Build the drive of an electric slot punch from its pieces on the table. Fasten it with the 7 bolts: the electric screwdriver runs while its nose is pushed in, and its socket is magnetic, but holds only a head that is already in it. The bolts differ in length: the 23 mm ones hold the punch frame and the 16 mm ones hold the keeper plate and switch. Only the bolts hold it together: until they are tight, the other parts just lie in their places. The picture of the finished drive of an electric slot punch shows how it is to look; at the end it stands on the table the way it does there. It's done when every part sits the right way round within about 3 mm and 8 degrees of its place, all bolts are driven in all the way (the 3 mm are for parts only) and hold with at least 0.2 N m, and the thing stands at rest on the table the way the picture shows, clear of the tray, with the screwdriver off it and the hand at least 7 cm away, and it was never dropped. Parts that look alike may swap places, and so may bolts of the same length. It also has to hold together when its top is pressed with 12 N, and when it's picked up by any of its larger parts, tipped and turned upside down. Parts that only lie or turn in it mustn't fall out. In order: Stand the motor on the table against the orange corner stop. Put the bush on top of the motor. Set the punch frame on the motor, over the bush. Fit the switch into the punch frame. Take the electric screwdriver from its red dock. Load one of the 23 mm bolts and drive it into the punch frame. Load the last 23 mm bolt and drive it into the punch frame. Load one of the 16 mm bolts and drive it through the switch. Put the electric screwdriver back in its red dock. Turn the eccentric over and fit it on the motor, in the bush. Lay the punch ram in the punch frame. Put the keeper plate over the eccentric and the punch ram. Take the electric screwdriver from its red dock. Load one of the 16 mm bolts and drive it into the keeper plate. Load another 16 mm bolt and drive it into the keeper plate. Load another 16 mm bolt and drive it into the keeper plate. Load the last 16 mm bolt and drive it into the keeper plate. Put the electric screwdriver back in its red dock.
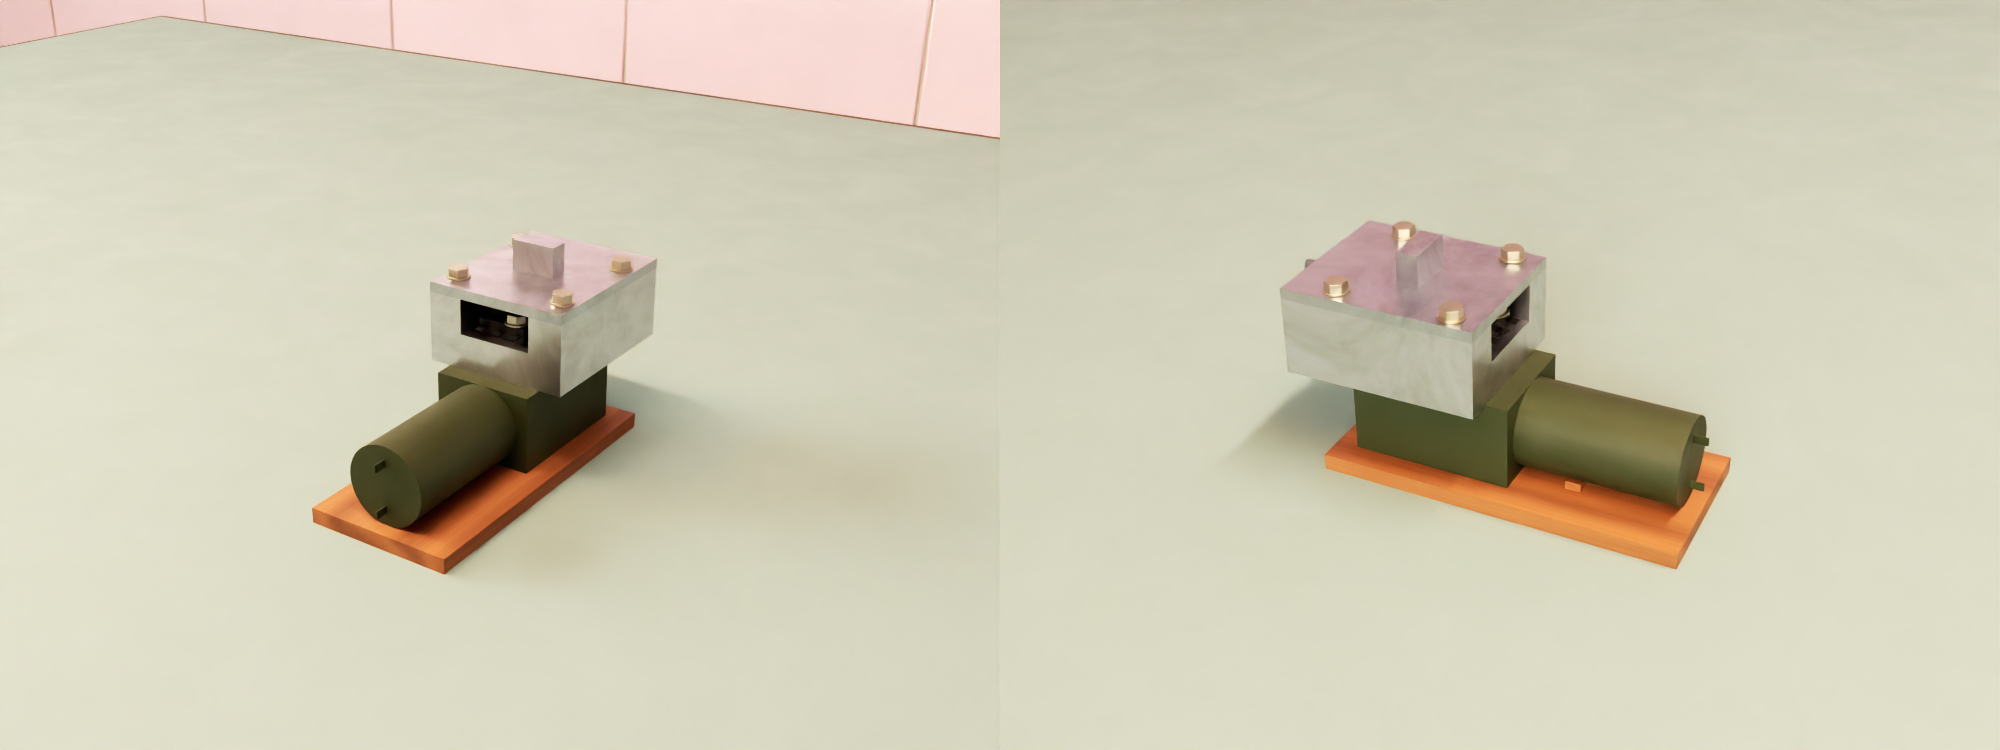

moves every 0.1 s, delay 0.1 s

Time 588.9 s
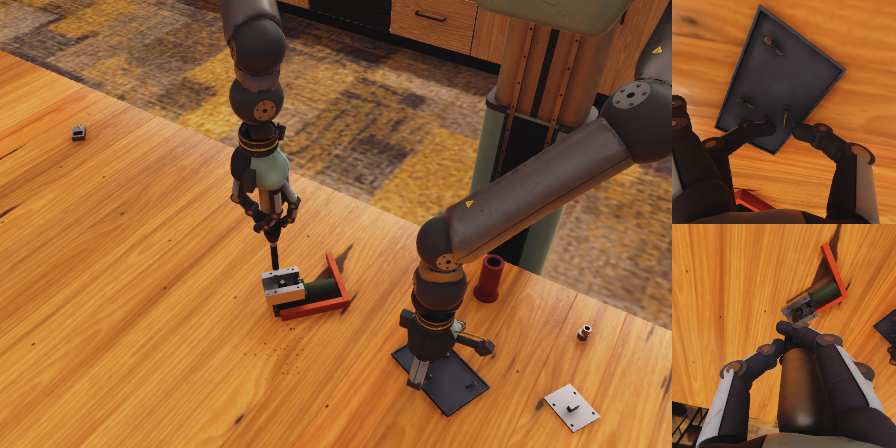C544 R471676441495600502597505478025t500494644i523501646m500537645r477500646e463564501 L541725398503600504452505412014t500517629i523398629m500485631r477398629e595605407

L501505501500502501500t500490494i500506505m500515491r500506505
L501505501t500487492i500508506m500519488r500506505
L502504501t500489494i500507506m500515492r500506505
L502502500t500492497i500507505m500510496r500506505
Lt500503504i500495496m500493506r500495496
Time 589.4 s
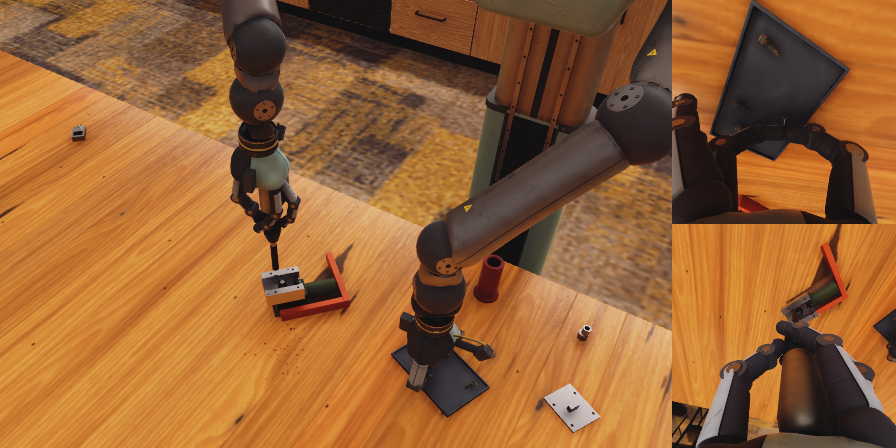C544 R471676441495600502597505478025t500494644i523501646m500537645r477500646e463564501 L541728398503600504450505413000t500509625i523406636m500496625r477405635e594607408

Li500491492r500492493
L502499501i500490492m500494504r500492493
L502499501r500495496
hold
hold
